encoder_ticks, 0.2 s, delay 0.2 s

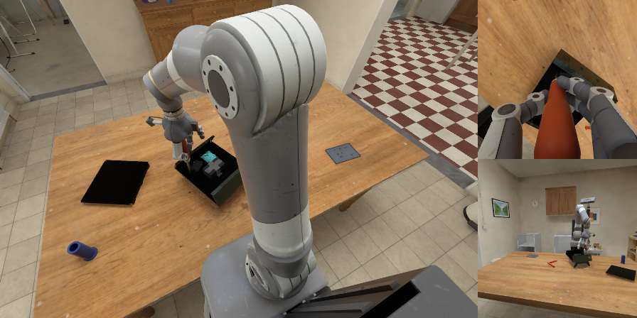R joints -10 12 3 111 -19 67 29, 520 98 212, 0 0 -100, 82 -57 0, 18, tips 0 -22 175, 30 7 177, 0 19 177, -30 94 176. Torso joints 672. Base. Camera 8 125 774, 56 -26 -79, -42 -91 0
1939,2185,2079,3308,1831,2813,2380,18,0,-22,175,30,7,177,0,19,177,-30,94,176,672,0,0,2048

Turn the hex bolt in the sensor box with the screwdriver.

1973,2192,2114,3299,1821,2816,2080,3,0,2,165,30,-5,172,0,-6,166,-30,94,176,672,0,0,2048
